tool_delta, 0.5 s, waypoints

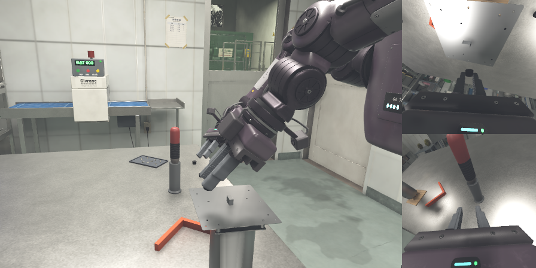R 17 325 945, -56 58 -59, -56 26 79, 30. L 19 192 435, -60 80 9, 13 20 -97, 17. Base. Camera 447, 1 25 97, 100 -3 0

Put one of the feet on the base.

R438575496482484478500 L509535522492482526483 B500501500
